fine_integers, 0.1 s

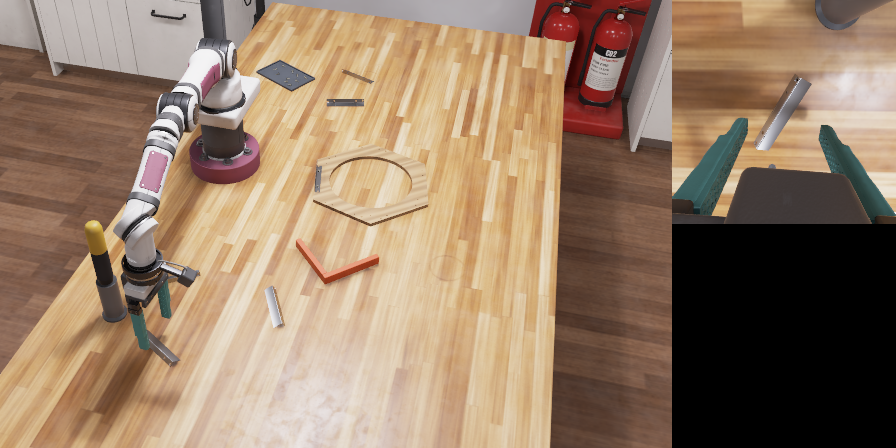R 82 -574 54, 0 -2 -100, 8 100 -2, 70. Camera 603 -1361 1107, -17 73 -66, 97 25 2
8199,-57361,5427,-1268,-31361,315,7010

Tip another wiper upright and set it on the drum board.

8199,-57363,5432,-1261,-31362,314,3010
